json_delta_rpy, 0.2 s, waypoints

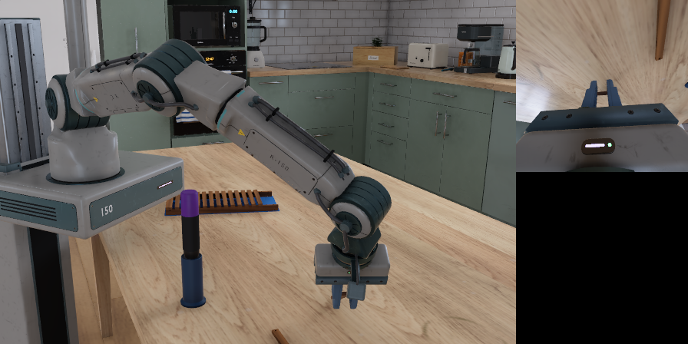R 670 -56 58, -19 40 -89, -90 -43 0, 17. Base. Camera 910 -866 513, -43 86 -27, 90 45 0

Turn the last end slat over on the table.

{"arm": {"position": {"x": 1.8, "y": -5.6, "z": -16.4}, "rotation": {"roll": -9.2, "pitch": -4.6, "yaw": 0.4}, "grip": 0.15}, "base": {"forward": -0.3, "left": 0.0, "turn_left": 0.0}}
